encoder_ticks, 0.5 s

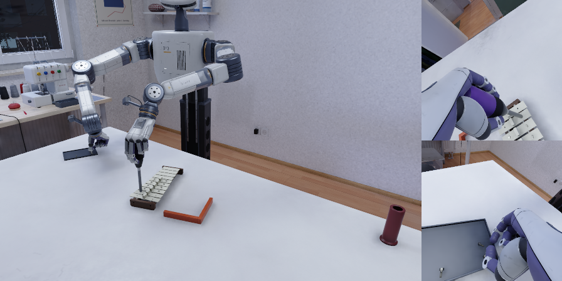R joints 72 31 -109 74 91 -99 -139, 465 -286 16, 6 -31 -95, -98 -20 0, 0, tips 18 36 106, 19 57 108, 7 43 74, -10 40 66, -21 39 59. L joints 86 27 -101 70 61 -53 56, 727 151 170, -1 1 -100, -100 0 1, 27, tips 15 -23 124, 24 -65 125, 5 -64 125, -10 -44 56, -22 -42 51. Torso joints 720. Base. Camera 1510 714 617, -87 -33 -38, -36 93 1
2869,2396,810,2888,3080,919,469,0,18,36,106,19,57,108,7,43,74,-10,40,66,-21,39,59,3031,2355,899,2839,2740,1448,2684,27,15,-23,124,24,-65,125,5,-64,125,-10,-44,56,-22,-42,51,720,0,0,2048

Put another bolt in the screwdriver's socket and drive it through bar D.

2869,2396,810,2890,3080,919,470,0,18,36,106,19,57,108,7,43,73,-10,40,66,-22,39,59,3032,2367,898,2859,2732,1444,2694,12,17,-57,111,21,-48,119,6,-51,120,-10,-44,56,-21,-42,51,720,0,0,2048
